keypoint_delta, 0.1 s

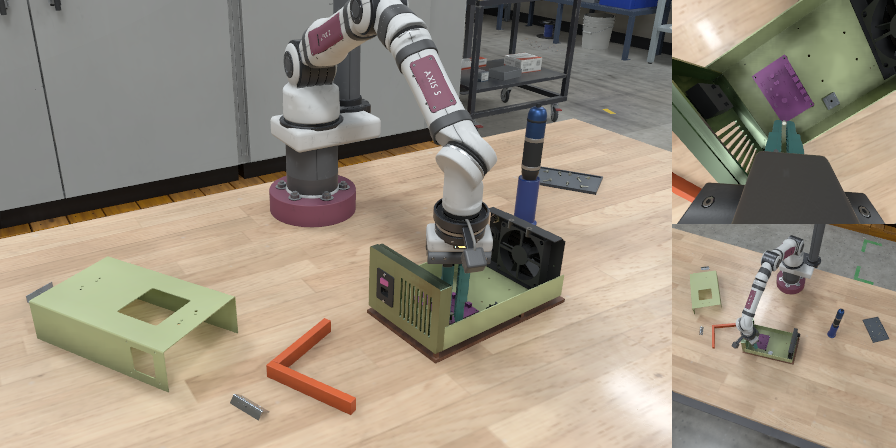R 161 539 822, 2 99 15, 100 -2 -4, 6. Camera 583, 0 44 90, 100 0 0

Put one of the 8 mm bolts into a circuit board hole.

R500500499506500499494500500
